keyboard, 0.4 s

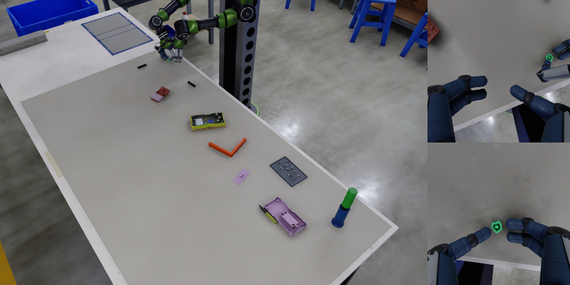R -284 1230 1874, 3 100 -3, -77 4 64, 22, tips 0 -20 130, 12 19 131, -12 19 130. L -213 1140 1746, -17 98 -5, -11 4 99, 34, tips 0 26 130, 12 -25 130, -12 -25 131. Base. Camera 1995, 0 73 69, 100 0 0

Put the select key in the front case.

R> f2 s1 L> x1
